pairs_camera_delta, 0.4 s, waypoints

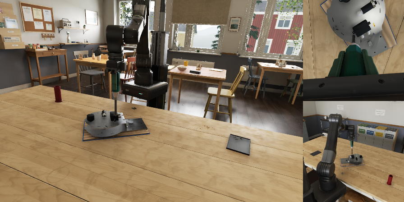R -165 -69 842, -7 94 35, 15 -33 93, 31. Base. Camera 1227, 5 -94 -34

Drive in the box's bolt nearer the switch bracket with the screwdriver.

position x=-2 y=+2 z=+1 grip=-10 | base forward=+0 left=+0 turn_left=+0.0
